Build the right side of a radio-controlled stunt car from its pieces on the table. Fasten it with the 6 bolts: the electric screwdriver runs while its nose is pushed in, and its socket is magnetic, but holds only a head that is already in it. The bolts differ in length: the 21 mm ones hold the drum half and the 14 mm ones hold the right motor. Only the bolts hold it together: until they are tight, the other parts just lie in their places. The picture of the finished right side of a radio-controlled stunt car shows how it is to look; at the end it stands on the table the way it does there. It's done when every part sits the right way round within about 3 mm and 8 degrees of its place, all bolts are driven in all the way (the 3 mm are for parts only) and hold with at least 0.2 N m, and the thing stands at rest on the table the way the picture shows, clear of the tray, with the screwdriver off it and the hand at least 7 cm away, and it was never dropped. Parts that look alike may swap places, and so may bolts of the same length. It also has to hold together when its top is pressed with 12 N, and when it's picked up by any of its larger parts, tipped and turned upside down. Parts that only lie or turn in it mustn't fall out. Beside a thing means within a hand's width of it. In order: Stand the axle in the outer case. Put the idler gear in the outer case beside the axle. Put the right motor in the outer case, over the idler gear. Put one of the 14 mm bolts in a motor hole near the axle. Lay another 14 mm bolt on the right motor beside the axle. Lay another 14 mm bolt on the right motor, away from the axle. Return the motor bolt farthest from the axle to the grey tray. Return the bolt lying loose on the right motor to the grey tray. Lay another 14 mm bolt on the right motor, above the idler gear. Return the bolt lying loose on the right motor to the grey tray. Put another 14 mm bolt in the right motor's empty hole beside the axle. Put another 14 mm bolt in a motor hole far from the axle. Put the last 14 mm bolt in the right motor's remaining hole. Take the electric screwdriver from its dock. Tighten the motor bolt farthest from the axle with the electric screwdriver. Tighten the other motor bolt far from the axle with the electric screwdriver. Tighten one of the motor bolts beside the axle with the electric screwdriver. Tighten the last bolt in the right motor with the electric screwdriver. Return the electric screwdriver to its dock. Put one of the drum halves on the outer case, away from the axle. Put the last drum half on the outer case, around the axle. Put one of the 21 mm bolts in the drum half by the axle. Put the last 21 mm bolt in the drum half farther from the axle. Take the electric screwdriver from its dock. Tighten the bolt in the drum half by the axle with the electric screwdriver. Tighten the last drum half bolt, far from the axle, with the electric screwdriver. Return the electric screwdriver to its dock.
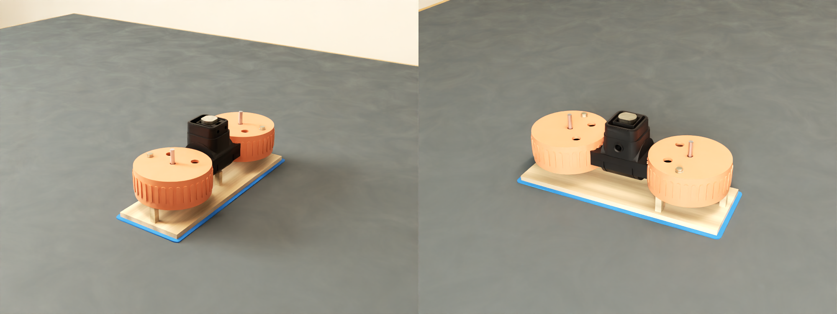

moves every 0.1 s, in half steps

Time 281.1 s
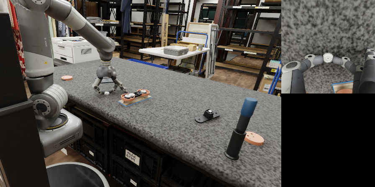C524 R454606490500600501588499548024t500475657i530615665m500522659r470615665e400489422

Rt500507497i500492505r500492505
Rt500510495i500492505m500485492r500492505
Rt500511495i500492505m500484492r500492505
Rt500512495i500492505m500483492r500492505
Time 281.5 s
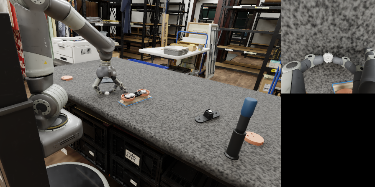C524 R454606490501600501588498548024t500475658i530612666m500523659r470613666e400489422

hold
Rt500511495i500492505r500492505
Ri500492505r500492505
Rm500484492
Rt500510495i500492505r500492505
Rm500485493
hold
Ri500492505r500492505
hold
Rt500509496
Ri500492505r500492505
hold
Rm500486493
Ri500492505r500492505
hold
hold
hold
Ri500492505r500492505
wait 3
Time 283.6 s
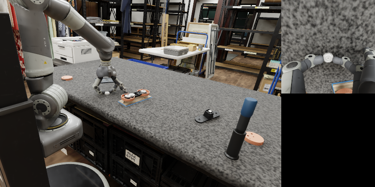C524 R454606490502600502588498548024t500475658i530611668m500523660r470611667e399489422

hold
hold
hold
hold
hold
hold
hold
hold
hold
hold
hold
hold
hold
hold
Rr500492505
hold
hold
hold
hold
hold
Ri500492505
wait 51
Rm500485492
hold
hold
hold
hold
hold
hold
hold
hold
hold
hold
hold
hold
hold
hold
R495506497
R495504497
R495502497
